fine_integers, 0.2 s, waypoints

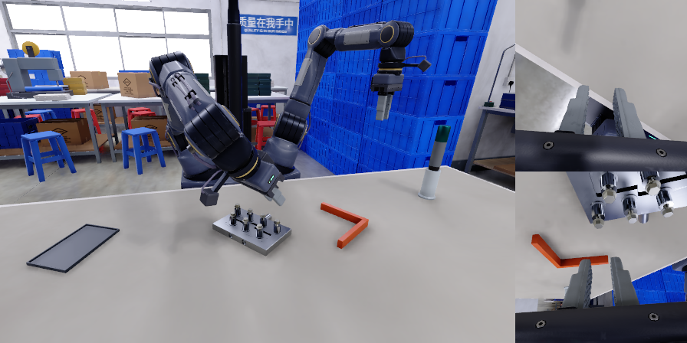R 553 -9 110, -33 58 -75, -87 -50 0, 20. L 332 401 237, 1 0 -100, 50 -86 1, 25. Base. Camera 1046 -164 369, -91 22 -36, 23 97 0
55339,-878,11029,-22869,13278,8646,1956,33187,40106,23694,30264,8201,117,2547,0,0,0

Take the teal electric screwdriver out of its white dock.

55351,-780,14451,-22938,13266,8590,1956,33168,40120,27110,30328,8121,133,2547,15,-83,4
